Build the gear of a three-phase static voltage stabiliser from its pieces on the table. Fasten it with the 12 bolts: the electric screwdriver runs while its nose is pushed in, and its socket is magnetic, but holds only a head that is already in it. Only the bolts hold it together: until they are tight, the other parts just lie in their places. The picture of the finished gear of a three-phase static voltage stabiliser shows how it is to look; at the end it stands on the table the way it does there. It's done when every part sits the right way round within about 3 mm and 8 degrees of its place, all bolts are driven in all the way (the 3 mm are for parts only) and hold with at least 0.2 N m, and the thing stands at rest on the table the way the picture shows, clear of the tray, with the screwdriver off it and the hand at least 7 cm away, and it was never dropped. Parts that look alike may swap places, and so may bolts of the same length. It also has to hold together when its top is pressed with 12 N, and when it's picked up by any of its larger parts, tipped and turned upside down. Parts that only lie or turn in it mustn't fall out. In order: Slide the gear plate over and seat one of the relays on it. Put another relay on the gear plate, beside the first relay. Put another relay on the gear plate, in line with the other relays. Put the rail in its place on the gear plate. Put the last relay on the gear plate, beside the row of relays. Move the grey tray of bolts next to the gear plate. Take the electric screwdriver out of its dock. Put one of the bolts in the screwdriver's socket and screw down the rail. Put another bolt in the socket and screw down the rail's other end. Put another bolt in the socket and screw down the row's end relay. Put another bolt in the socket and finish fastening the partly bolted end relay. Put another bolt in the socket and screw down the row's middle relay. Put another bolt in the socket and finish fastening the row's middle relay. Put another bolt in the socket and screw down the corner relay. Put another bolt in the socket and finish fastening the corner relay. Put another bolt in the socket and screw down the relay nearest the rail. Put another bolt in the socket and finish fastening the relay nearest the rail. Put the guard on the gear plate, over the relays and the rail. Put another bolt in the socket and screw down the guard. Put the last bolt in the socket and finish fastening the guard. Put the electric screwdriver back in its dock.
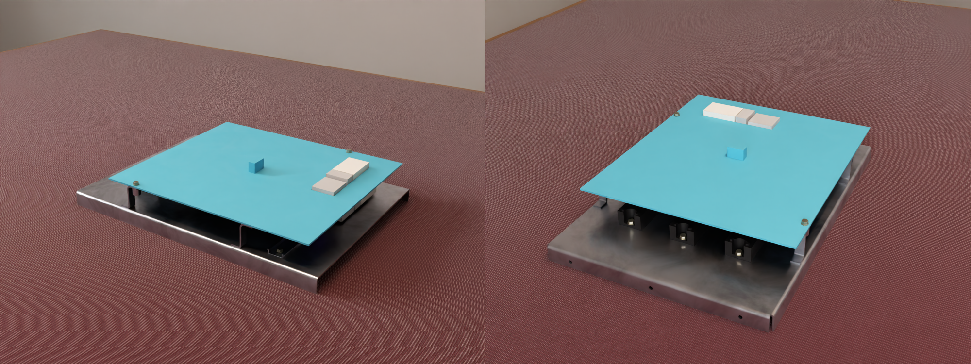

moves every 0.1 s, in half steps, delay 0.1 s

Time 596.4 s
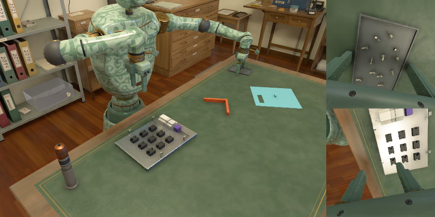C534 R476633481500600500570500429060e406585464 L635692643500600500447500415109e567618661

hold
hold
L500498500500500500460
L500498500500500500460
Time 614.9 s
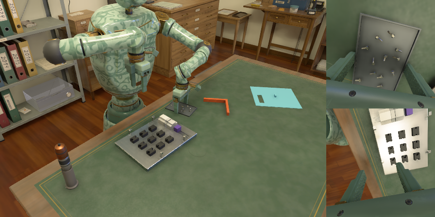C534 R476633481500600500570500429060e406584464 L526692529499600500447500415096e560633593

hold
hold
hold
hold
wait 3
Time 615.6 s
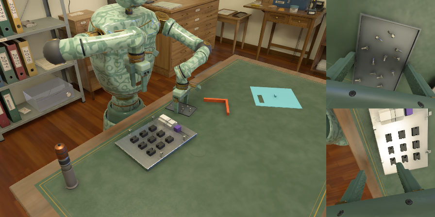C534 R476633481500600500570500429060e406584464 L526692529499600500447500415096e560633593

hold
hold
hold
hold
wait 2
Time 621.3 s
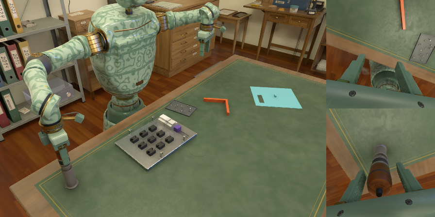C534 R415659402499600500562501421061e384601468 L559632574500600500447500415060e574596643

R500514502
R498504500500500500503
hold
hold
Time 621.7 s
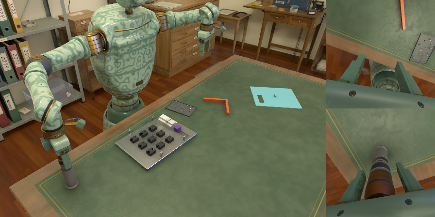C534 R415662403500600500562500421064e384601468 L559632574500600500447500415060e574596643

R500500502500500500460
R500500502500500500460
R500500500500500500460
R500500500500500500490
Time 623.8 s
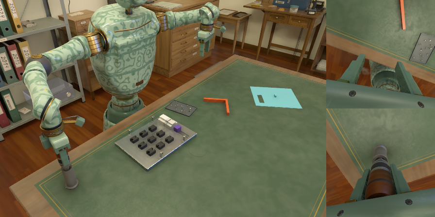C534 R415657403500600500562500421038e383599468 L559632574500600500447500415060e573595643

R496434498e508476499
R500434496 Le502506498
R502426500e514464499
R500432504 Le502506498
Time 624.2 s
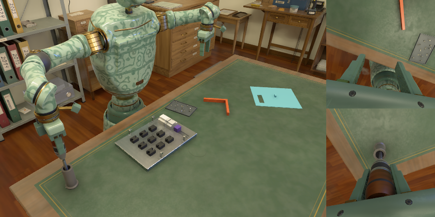C534 R414643402500600500562500421038e384595468 L559633574500600500447500415060e573596643

R502430502e514466499
R500440502 Le502506498
R502436502e518464501
R498456504
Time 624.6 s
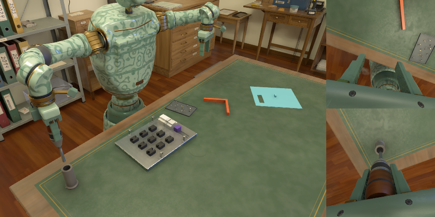C534 R415629403500600500562500421038e387589468 L559633574500600500447500415060e574597643

R500466500
R500484502
hold
hold
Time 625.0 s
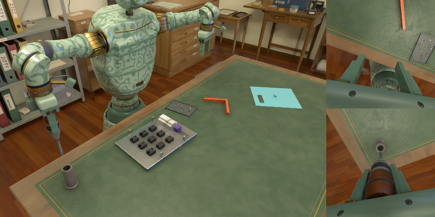C534 R415623403500600500562500421038e389586468 L559632574500600500447500415060e574596643

hold
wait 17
B500499501
B500491506
B499479513
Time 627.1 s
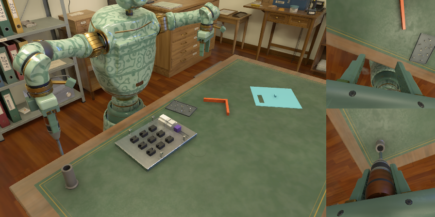C534 R416623402500600499562500422038e389586467 L558633574499600500447500415060e572596642

B499469519
B499461524
B499457527
B499457527
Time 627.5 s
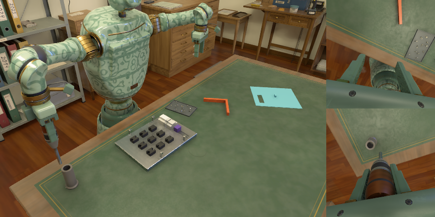C534 R418623388500600500568500426038e387586452 L548632570500600500453500411060e558597640

B499462524
B499471518
B499481511
B499491506
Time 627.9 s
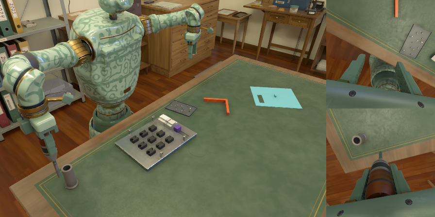C534 R421624378500600500572500430038e387586439 L540632567500600500459500409060e547596637

B498490506
B497481512
B495470519
B494463523
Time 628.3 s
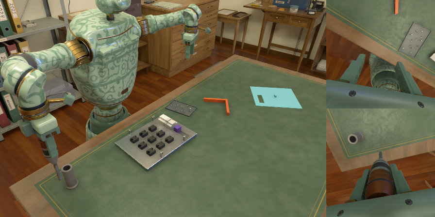C534 R423623372500600499574500433038e386586432 L535633566499600500462500407060e538597636

B494460525
B494460526
B494464523
B495472517
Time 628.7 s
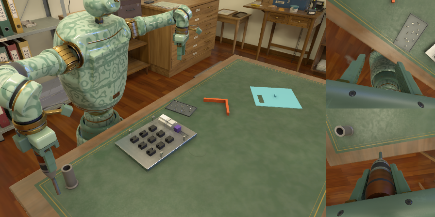C534 R427624360500600500579500439038e385586417 L524632562500600500469500405060e522597632

B497482511
hold
hold
hold
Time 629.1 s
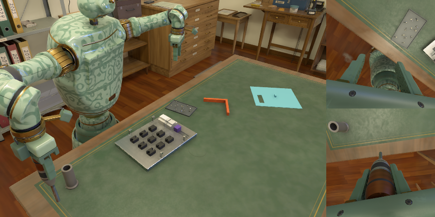C534 R428623357500600500580500440038e385586413 L521632561500600500471500404060e518596631

hold
hold
hold
hold
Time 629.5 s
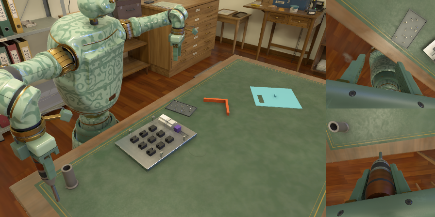C534 R428623357500600500580500440038e385586413 L521632560500600500471500404060e518596630

hold
hold
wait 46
L500504498500496498508
L501512490502488498500
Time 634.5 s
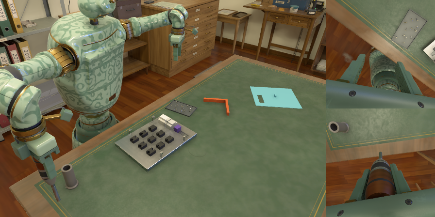C534 R428623357500600500580500440038e385586414 L521632560500600500471500404060e518597630

L502524478506476496530
L505538462509460491500
L506552452509448487516
L504560450511442487500
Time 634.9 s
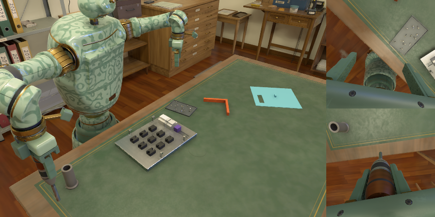C534 R428623357500600500580500440038e385586414 L522639554504600506495506400105e522600620

L504564450509440485500
L506568444510440481500
L507568442508440479500e511516415
L506566444506440476500e507502418
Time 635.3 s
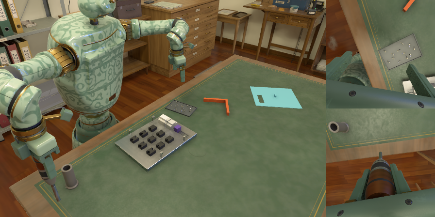C534 R428623357500600500580500440038e385586414 L523654542511598518541512410108e526606602

L506562448506440476500e500506420
L504562450504442476500e496514419
L503558458502452478500e493516431
L502556472501468484500e492518449
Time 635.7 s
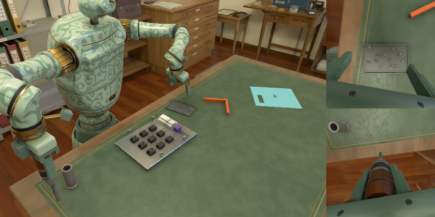C534 R428623357500600500580500440038e385586414 L524669530518594529578505437108e525608584

L501544484501482490500
L500530494
L500516500
hold
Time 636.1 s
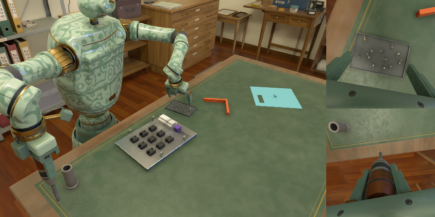C534 R428623357500600500580500440038e385586414 L525677527520593532585500447108e524612580

hold
hold
hold
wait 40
L498494502
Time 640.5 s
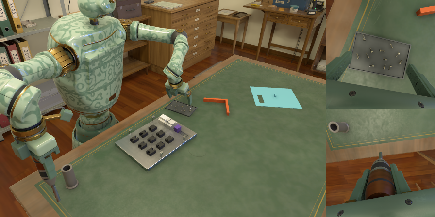C534 R428623357500600500580500440038e385586414 L525678527520593532585500447108e524612580

L500484502
L502470502500502500500
L502452502500504502500
L500450502502516506475
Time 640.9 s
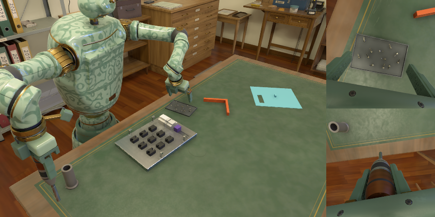C534 R428623357500600500580500440038e385586414 L525671527520593531584501445108e524607581

L500468502505534512500
L500484502507550519460
L502492502506560521471
L502496504506562521470
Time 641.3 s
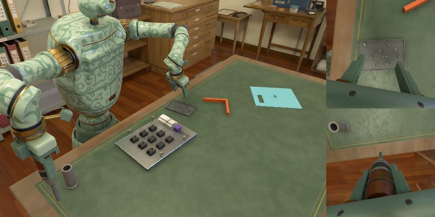C534 R428624357500600500580500440038e385586414 L525667527519594528559512420054e524602582

L502500504508564523500
L504500504508566523485
L504502502506568521500
L502502502506566521495
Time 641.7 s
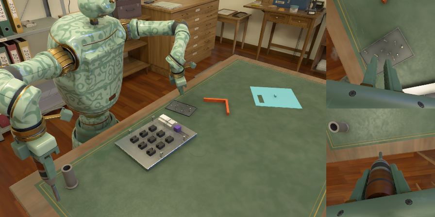C534 R428623357500600500580500440038e385586414 L526667528517595525509524403014e525599585

L502500504506566521500
L502500504504568520500
L500502504505568518500
L502502504505566516500
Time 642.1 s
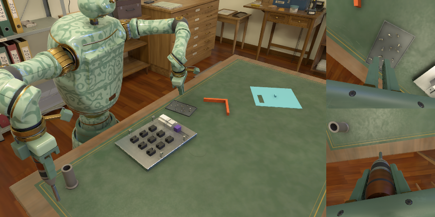C534 R428623357500600500580500440038e385586414 L526668528514597521456525414009e525597587

L502504502505568516500
L502504502505568518500
L502504502503568516500
L502504502503568514500
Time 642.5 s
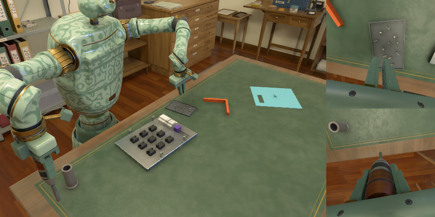C534 R428623357500600500580500440038e385586414 L527669529512598518416519449009e525595588

L502506504503570514500
L502506502503570514500
L502508504503568514500
L504508504501568514500
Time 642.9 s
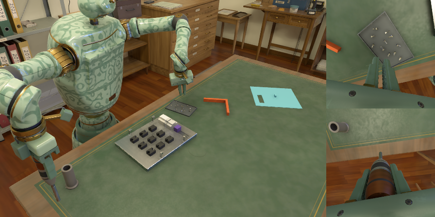C534 R428623357500600500580500440038e385586414 L527671529510598515400510500009e525594590

L502508504501568512500
L502508504501570510500
L502506504501570512500
L504506502499570512500
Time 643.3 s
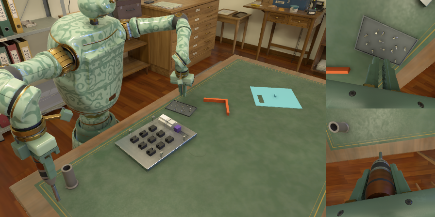C534 R428623357500600500580500440038e385586414 L528672530507599511414501551009e525593592

L502508502499570510500
L502510504499570508500
L502510504499570508500
L502510504499570508500
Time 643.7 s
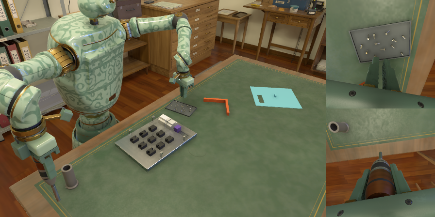C534 R428623357500600500580500440038e385586414 L529675530505600507453496588009e525593594

L502510504498570506500
L502510504498570506500
L502510504498570506500
L502514502498568506500
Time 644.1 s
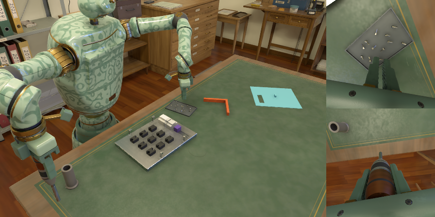C534 R428623357500600500580500440038e385586414 L529677531503600503506497600009e525594596

L502516504498566506500
L502522504498556504500
L500530502498540502500
L500534500498524502500
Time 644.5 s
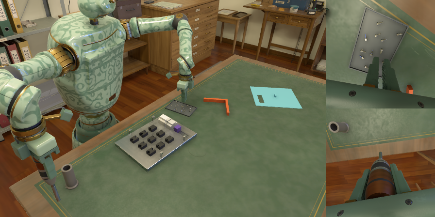C534 R428623357500600500580500440038e385586414 L530683531501600501546499589009e525596596

L500528502
L500518502
hold
hold
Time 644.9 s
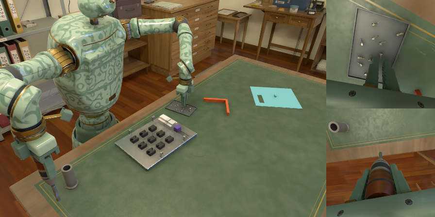C534 R428623357500600500580500440038e385586414 L530687531500600500550500587009e526599595

hold
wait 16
L500502500
L500506498
L500510498
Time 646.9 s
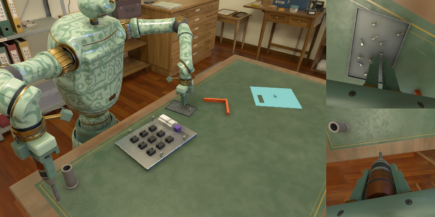C534 R428623357500600500580500440038e385586414 L530688531500600500550500587009e526599595

L502510500
L500510500
L500508502
L500508502
